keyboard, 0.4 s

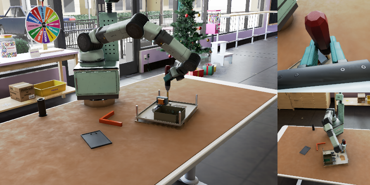R 161 399 1540, -45 55 70, 84 0 54, 31. Camera 572, -1 30 95, 100 2 0

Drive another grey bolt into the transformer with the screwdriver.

> x31
